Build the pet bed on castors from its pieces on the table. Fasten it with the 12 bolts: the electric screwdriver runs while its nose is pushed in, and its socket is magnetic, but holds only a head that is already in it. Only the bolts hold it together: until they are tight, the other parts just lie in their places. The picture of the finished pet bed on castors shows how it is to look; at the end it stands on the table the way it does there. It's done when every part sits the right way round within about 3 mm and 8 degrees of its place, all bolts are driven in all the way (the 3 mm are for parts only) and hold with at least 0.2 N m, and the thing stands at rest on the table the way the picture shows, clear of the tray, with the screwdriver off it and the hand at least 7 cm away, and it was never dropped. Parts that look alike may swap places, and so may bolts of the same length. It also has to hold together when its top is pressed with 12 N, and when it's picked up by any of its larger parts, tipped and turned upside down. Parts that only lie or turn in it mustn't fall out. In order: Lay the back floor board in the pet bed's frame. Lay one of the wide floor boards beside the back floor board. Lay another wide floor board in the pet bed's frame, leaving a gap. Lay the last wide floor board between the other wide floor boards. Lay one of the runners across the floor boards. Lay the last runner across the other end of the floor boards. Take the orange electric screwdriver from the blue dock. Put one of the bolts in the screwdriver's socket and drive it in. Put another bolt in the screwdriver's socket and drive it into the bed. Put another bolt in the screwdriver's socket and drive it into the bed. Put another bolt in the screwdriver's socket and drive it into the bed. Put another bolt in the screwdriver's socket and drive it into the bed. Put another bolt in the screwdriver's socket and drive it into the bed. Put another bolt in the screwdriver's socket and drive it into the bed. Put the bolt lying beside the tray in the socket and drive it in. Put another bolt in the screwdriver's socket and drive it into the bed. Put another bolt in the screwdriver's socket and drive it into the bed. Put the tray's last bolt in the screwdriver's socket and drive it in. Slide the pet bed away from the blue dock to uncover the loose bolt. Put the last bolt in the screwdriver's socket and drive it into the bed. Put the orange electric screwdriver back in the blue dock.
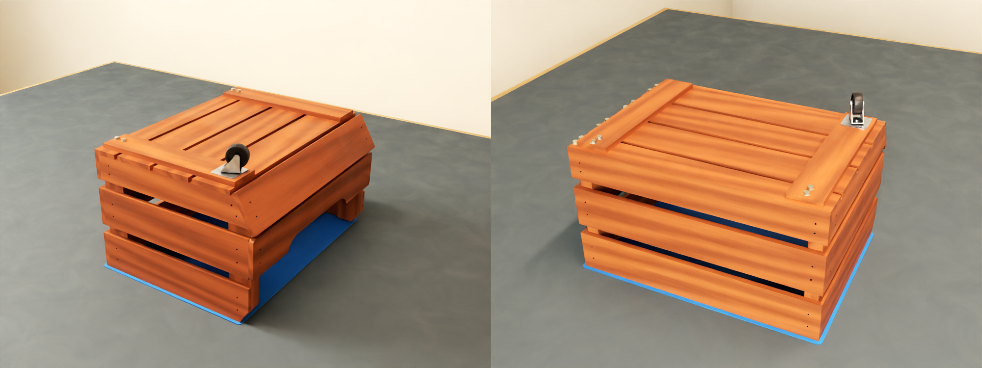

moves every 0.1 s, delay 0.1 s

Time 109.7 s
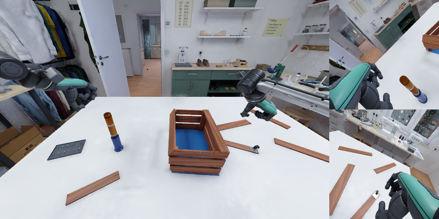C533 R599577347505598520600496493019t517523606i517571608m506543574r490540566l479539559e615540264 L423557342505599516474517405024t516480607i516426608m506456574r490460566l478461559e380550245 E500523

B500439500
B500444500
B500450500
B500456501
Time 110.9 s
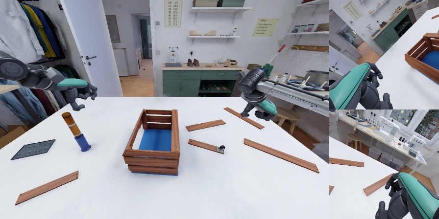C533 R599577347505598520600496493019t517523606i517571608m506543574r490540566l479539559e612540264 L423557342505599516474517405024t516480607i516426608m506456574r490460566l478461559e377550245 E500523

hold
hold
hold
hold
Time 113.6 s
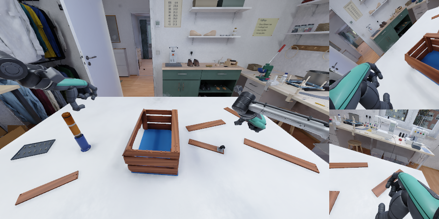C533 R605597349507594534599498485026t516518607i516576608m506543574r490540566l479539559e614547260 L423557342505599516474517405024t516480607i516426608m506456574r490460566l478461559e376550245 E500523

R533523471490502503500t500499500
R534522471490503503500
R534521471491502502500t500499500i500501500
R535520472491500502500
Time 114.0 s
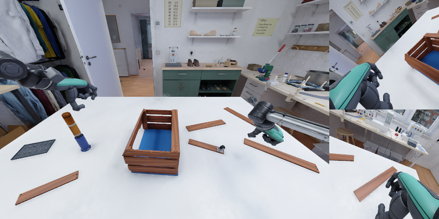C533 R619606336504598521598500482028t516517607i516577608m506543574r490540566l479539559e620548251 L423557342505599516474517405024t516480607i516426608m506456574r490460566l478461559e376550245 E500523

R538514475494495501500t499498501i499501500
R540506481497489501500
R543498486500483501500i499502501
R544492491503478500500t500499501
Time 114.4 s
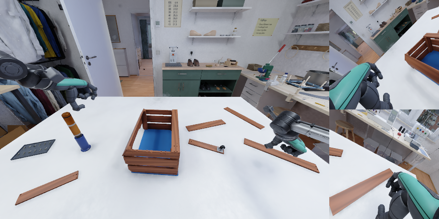C533 R635610328500599516600501496030t515515607i516578608m506543574r490540566l479539559e625546238 L423557342505599516474517405024t516480607i516426608m506456574r490460566l478461559e376550245 E500523

R537491494504480499500t500499501
R526494497503486500500
R515497499502492500500
R506498500
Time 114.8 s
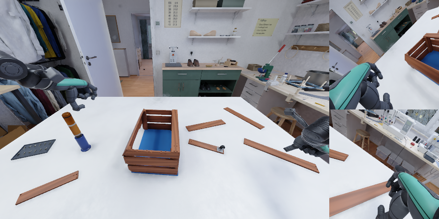C533 R647608326496598519598501518031t515515608i516579609m506543574r490540566l479539559e627543228 L423557342505599516474517405024t516480607i516426608m506456574r490460566l478461559e376550245 E500523

hold
hold
hold
hold
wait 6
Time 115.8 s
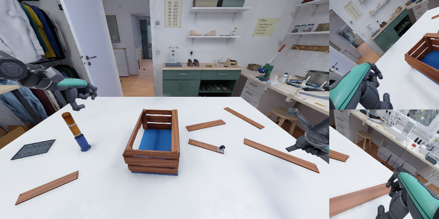C533 R647607326496598520598500518031t515515608i516579609m506543574r490540566l479539559e627543227 L423557342505599516474517405024t516480607i516426608m506456574r490460566l478461559e376550245 E500523

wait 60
R501500500
R506502499
R513505499
R524509497
R533511496
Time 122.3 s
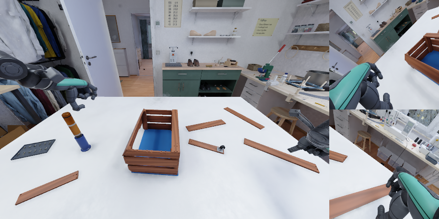C533 R652610326496598520598501518031t515515608i516579609m506543574r490540566l479539559e627543227 L423557342505599516474517405024t516480607i516426608m506456574r490460566l478461559e376550245 E500523

R538511494501500499500
R536509494
R528505495
R518502497501501499500
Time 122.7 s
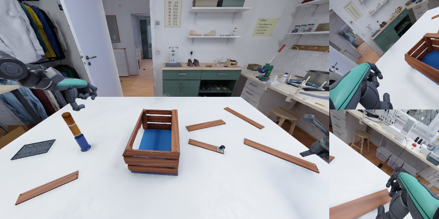C533 R667613324496598520598500518031t515515608i516579609m506543574r490540566l479539559e627544228 L423557342505599516474517405024t516480607i516426608m506456574r490460566l478461559e376550245 E500523

R508501498
R502500499500500499500
hold
hold
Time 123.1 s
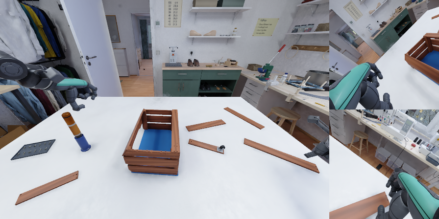C533 R669614323497598521598499518031t515515608i516579609m506543574r490540566l479539559e627544228 L423557342505599516474517405024t516480607i516426608m506456574r490460566l478461559e376550245 E500523

hold
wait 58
R500500500501497501500
R500501500502493501500
R500502500503487503500
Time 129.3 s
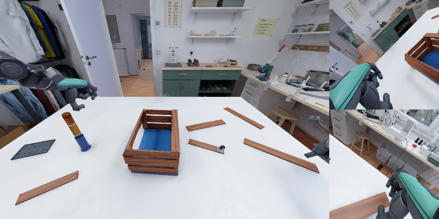C533 R669614323495597522597499522031t515515608i516579609m506543574r490540566l479539559e627543226 L423557342505599516474517405024t516480607i516426608m506456574r490460566l478461559e376550245 E500523

R498503501505480504500
R497503502506475505500
R495502503507473505500
R491502507507474505500
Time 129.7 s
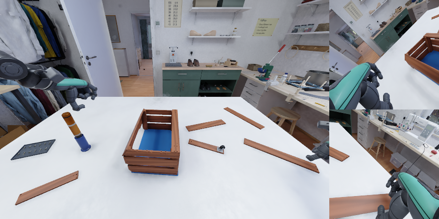C533 R667615324481595525585503553031t515515608i516579609m506543574r490540566l479539559e628542223 L423557342505599516474517405024t516480607i516426608m506456574r490460566l478461559e376550245 E500523

R485503512507476505500
R478511517506479504500
R475522519505483503500
R476528517504487503500
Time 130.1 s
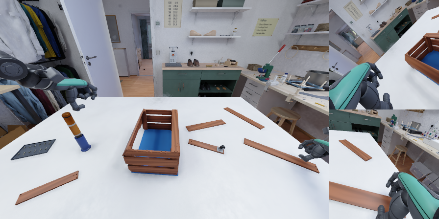C533 R658620331468591525565502576031t515515608i516579609m506543574r490540566l479539559e627545227 L423557342505599516474517405024t516480607i516426608m506456574r490460566l478461559e376550245 E500523

R480527513503490502500
R487520508502494501500e497507514
R493513503
R498507501
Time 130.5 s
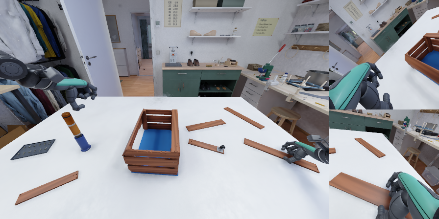C533 R652628335463590525557501582031t515515608i516579609m506543574r490540566l479539559e626548233 L423557342504599516474517405024t516480607i516426608m506456574r490460566l478461559e376550245 E500523

R499507499
R500505500
R500504500
hold
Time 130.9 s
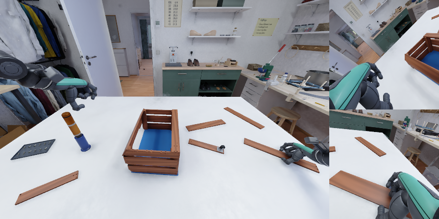C533 R652631335463590525557501582031t516515608i516579609m506543574r490540566l479539559e626549234 L423557342505599516474517405024t516480607i516426608m506456574r490460566l478461559e376550245 E500523

R500501500
hold
hold
Ri500500501
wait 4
Rt499500500
hold
Ri500501500
hold
R500501500500499500500
hold
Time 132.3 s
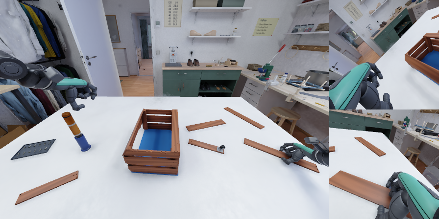C533 R652631335463590525557501582032t516514608i516579609m506543574r490540566l479539559e626549234 L423557342505599516474517405024t516480607i516426608m506456574r490460566l478461559e376550245 E500523

Ri499501501
hold
hold
hold
Rt499500500
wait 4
Ri500502500
hold
Rt499500501
hold
hold
R499502500i499500500
Ri500499500
hold
hold
Rt500502498i501496498
Rt500501500i500498500
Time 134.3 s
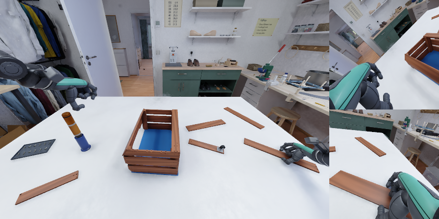C533 R652631335463590525557501582032t516515608i516580609m506543574r490540566l479539559e626549234 L423557342505599516474517405024t516480607i516426608m506456574r490460566l478461559e376550245 E500523

Rt500504499i500496499m500500499r500500499l500500499
Rt500506500i501495499m500500497r500500497l500500497
Rt500506499
Rt500504499m500500497r500500497
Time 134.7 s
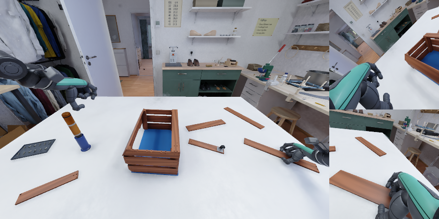C533 R652631335463590524557501582027t516517607i516576608m506543571r490540563l479539557e626549234 L423557342505599516474517405024t516480607i516426608m506456574r490460566l478461559e376550245 E500523

Ri500497499m500500497r500500497l500500498
Rm500500497l500500498
Rm500500497r500500497l500501498
Rr500501498
Rm500501498l500501499
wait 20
R500500500
R500499500
R500497500
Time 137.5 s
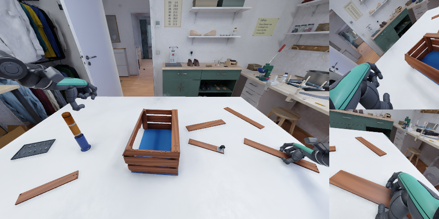C533 R652631335463590524557501582028t516517607i516576607m506544566r490541559l479541554e625549234 L423557342505599516474517405024t516480607i516426608m506456574r490460566l478461559e376550245 E500523

R500492500
R500486500t501505498i501495499
R501480500t501506498m500500499r499501499l500500499
R500479499i501494499m500500498r499501498l500501498
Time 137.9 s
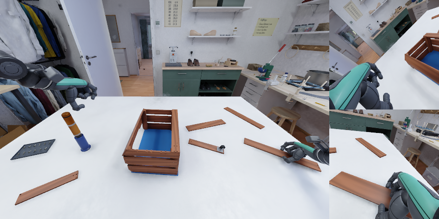C533 R652627334463590524557501582027t517518607i516577608m506544566r490541559l479541554e626547232 L423557342504599516474517405024t516480607i516426608m506456574r490460566l478461559e376550245 E500523

R500483500i501493498m500501497
R500489500r500501498
hold
Rt499505499l500500499
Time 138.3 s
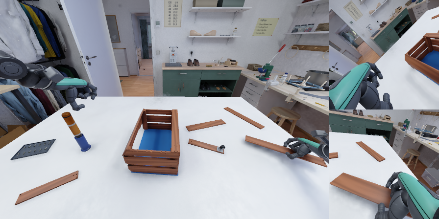C533 R652621335463590524557501582028t517518607i516577608m506545563r490543557l478542552e627546230 L423557342505599516474517405024t516480607i516426608m506456574r490460566l478461559e376550245 E500523

hold
Rr500500499
hold
hold
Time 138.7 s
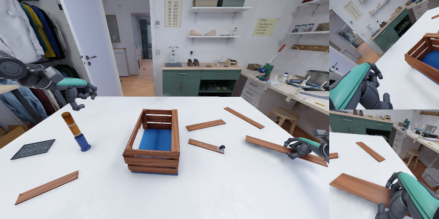C533 R652621334463590524557501582028t516518607i516577608m506545563r490543556l478542551e627546230 L423557342505599516474517405024t516480607i516426608m506456574r490460566l478461559e376550245 E500523

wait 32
Rt501506499
hold
hold
hold
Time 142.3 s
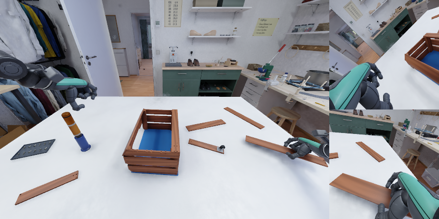C533 R652621334463590524557501582028t517518607i516576608m506545563r490543556l478541551e627546230 L423557342505599516474517405024t516480607i516426608m506456574r490460566l478461559e376550245 E500523

hold
Rt500506498
hold
hold
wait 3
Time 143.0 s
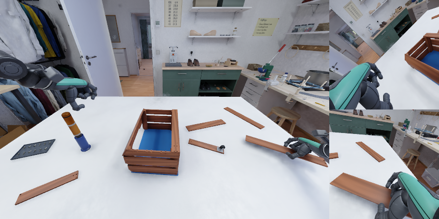C533 R652621334463590524557501582028t517518607i516577608m506545563r490543556l478541551e627546230 L423557342505599516474517405024t516480607i516426608m506456574r490460566l478461559e376550245 E500523

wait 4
B500499500
B500494500
B500487500
B500479500
Rt499506499 B500472500
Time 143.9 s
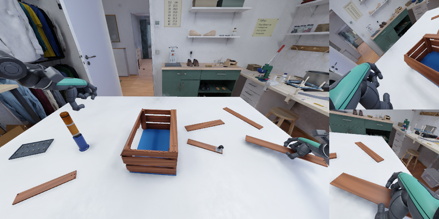C533 R652621335464590524557501582028t517518607i516577608m506545563r490543556l478541551e627546230 L423557342505599516474517405024t516480607i516426608m506456574r490460566l478461559e377550245 E500523

B500464500
B500458500
B500452500
B499447500
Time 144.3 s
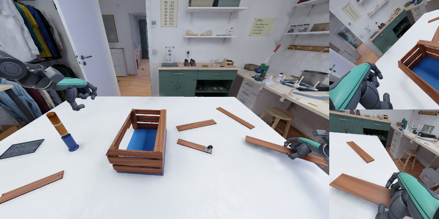C533 R652621334463590524557501582028t516518607i516576608m506545563r490543556l478541551e627546230 L423557342505599516474517405024t516480607i516426608m506456574r490460566l478461559e377550245 E500523

B499443500
B500440500
B500438499
B500437499
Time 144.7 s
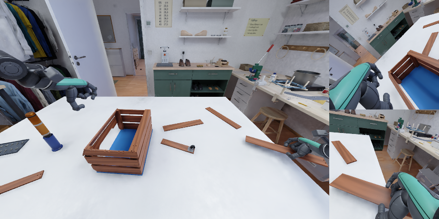C533 R652621335463590524557501582028t516518607i516576608m506545563r490543556l478541551e627546230 L423557342505599516474517405024t516480607i516426608m506456574r490460566l478461559e376550245 E500523

B500438500
B500439500
B499441500
B499444500
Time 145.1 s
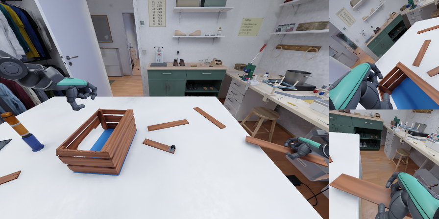C533 R652621334463590524557501582028t516518607i516576608m506545563r490543556l478541551e626546230 L423557342504599516474517405024t516480607i516426608m506456574r490460566l478461559e376550245 E500523

B500448500
B500453500
Rt501506498 B500459500
B500466500
